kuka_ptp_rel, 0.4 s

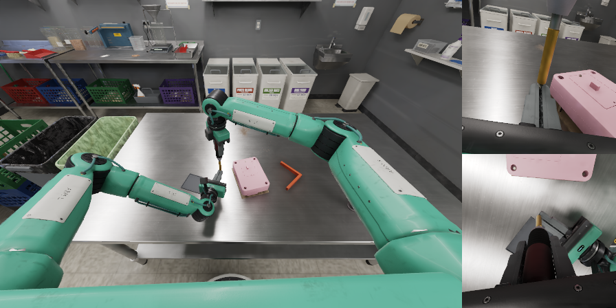R joints 81 11 -79 82 -100 97 132, 612 33 247, 0 1 -100, -89 -46 0, 30. L joints 72 24 -125 105 -31 -77 -57, 603 36 100, 95 -29 -15, -29 -96 1, 2. Torso joints 675. Base. Camera 138 -2 708, 70 -2 -72, -3 -100 0

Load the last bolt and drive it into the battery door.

R: PTP_REL {A1 -0.77, A2 -0.03, A3 -0.51, A4 -0.03, A5 -0.65, A6 -0.76, A7 0.01}
R: GRIP(9.6)
L: GRIP(0.0)
